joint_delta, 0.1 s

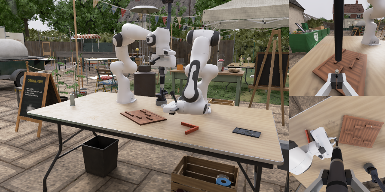R joints 22 26 41 86 -18 74 87, 448 188 357, 1 1 -100, -38 -93 -1, 30. L joints -15 27 9 141 81 85 12, 452 201 122, 0 -100 -5, -100 0 0, 2. Camera 1811 738 511, -87 -44 -21, -45 89 0

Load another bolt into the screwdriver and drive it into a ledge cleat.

R500501499502499497500470 L500500500500500500501498
